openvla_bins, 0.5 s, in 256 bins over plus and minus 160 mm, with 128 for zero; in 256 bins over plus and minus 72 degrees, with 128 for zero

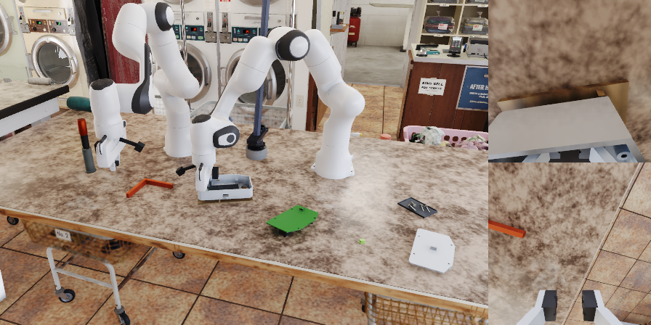R -440 7 1377, 0 90 44, -2 44 -90, 22. L -149 95 1561, 1 89 45, 7 -45 89, 15. Camera 808, 0 -90 -44

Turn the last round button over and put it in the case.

128 128 128 128 128 128 71 128 130 129 128 128 128 30
